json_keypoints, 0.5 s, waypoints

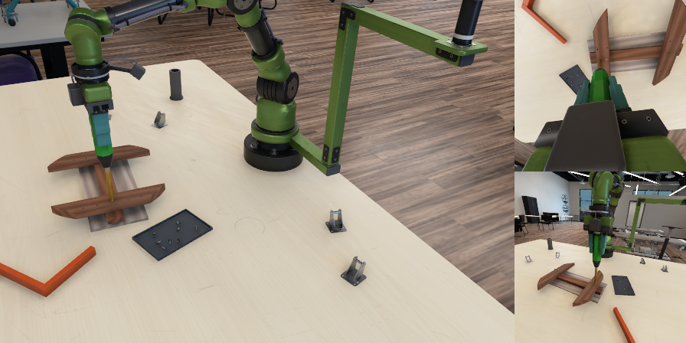R 469 80 210, 1 1 -100, 0 -100 -1, 33. Camera 602 977 674, -42 -74 -54, -88 47 3
{"arm": {"points": [468.2, 78.4, 330.1, 469.5, 106.8, 210.5, 469.4, 53.3, 209.8]}}

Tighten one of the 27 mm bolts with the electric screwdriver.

{"arm": {"points": [468.7, 82.4, 322.0, 469.8, 92.9, 202.0, 469.8, 71.6, 202.1]}}
